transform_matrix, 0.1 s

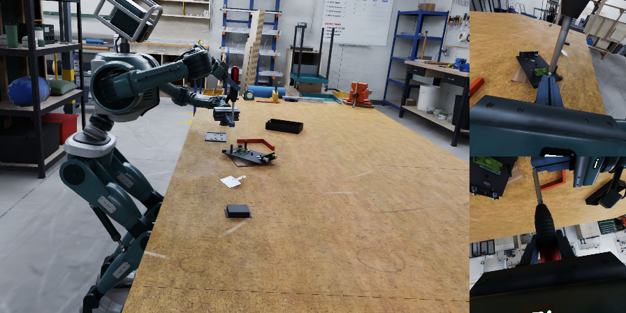R 475 39 265, 78 14 -60, -17 98 0, 34. L 467 49 106, 26 -94 -24, -96 -27 0, 2. Base. Camera 433 -1713 511, 3 95 -30, 100 -1 6
right matrix: -0.596 -0.174 0.784 0.475 -0.104 0.985 0.139 0.039 -0.796 0.002 -0.605 0.265; gripper: 0.034
left matrix: 0.067 -0.964 0.257 0.467 -0.233 -0.266 -0.935 0.049 0.970 0.003 -0.243 0.106; gripper: 0.002
base: 0.000 0.000 0.000

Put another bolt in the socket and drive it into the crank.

right matrix: -0.595 -0.174 0.785 0.475 -0.103 0.985 0.140 0.039 -0.797 0.002 -0.604 0.266; gripper: 0.000
left matrix: 0.065 -0.964 0.257 0.466 -0.235 -0.265 -0.935 0.049 0.970 0.000 -0.243 0.106; gripper: 0.000
